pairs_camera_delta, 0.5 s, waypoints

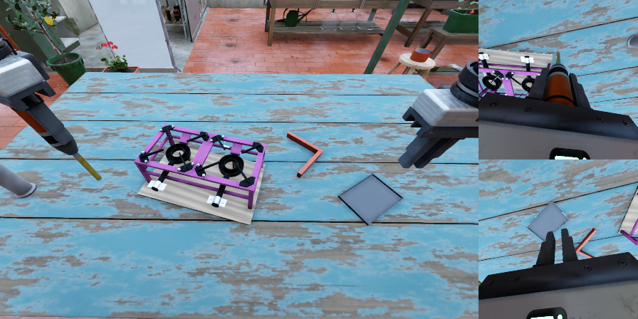R 301 1 334, 1 64 77, -100 0 1, 13. L -315 -46 329, 1 64 76, -91 -31 27, 34. Base. Head 0 50. Camera 478, 0 -64 -77

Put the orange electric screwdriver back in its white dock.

R: position x=+0 y=+0 z=+0 | L: position x=-121 y=-17 z=+5 rotation rx=+0.4 ry=+1.9 rz=+2.8 grip=-10 | base forward=+0 left=+0 turn_left=+0.0
